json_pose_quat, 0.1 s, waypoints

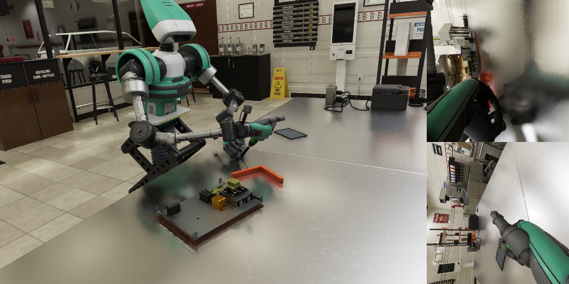R 581 -43 164, -18 96 20, 83 25 -50, 0, tips 66 95 80, 22 44 76, 5 41 75, -12 40 73, -29 45 75. L 494 -105 3, 75 0 -66, 0 100 0, 0, tips 19 -38 106, 20 -50 107, 6 -45 65, -10 -42 58, -21 -41 53. Base. Camera 1033 -1159 484, -51 80 -32, 85 52 -6
{"right": {"position": [0.581, -0.043, 0.164], "rotation": [0.705, -0.519, -0.362, -0.322], "gripper": 0.000, "thumb": [0.066, 0.095, 0.080], "index": [0.022, 0.044, 0.076], "middle": [0.005, 0.041, 0.075], "ring": [-0.012, 0.040, 0.073], "little": [-0.029, 0.045, 0.075]}, "left": {"position": [0.494, -0.105, 0.003], "rotation": [0.412, 0.000, 0.911, 0.001], "gripper": 0.000, "thumb": [0.019, -0.038, 0.106], "index": [0.020, -0.050, 0.107], "middle": [0.006, -0.045, 0.065], "ring": [-0.010, -0.042, 0.058], "little": [-0.021, -0.041, 0.053]}, "base": [0.000, 0.000, 0.000]}

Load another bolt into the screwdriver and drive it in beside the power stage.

{"right": {"position": [0.581, -0.043, 0.160], "rotation": [0.704, -0.522, -0.357, -0.323], "thumb": [0.064, 0.095, 0.080], "index": [0.023, 0.045, 0.072], "middle": [0.005, 0.043, 0.071], "ring": [-0.012, 0.041, 0.071], "little": [-0.029, 0.045, 0.074]}, "left": {"position": [0.495, -0.105, 0.003], "thumb": [0.018, -0.042, 0.104], "index": [0.020, -0.047, 0.106], "ring": [-0.011, -0.042, 0.058]}}
